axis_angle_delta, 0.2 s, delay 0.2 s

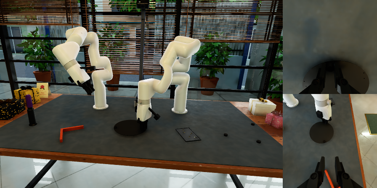R 470 -246 271, 0 58 -82, 100 1 0, 25. L 426 67 39, 0 0 -100, 87 -50 0, 20. Camera 1378 136 528, -95 -9 -29, -10 100 2

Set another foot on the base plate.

right position: 0.0 0.0 0.0
left position: 0.0 -0.1 -0.2; rotation: -0.34 -0.82 -0.47 0.1; gripper: 0.0
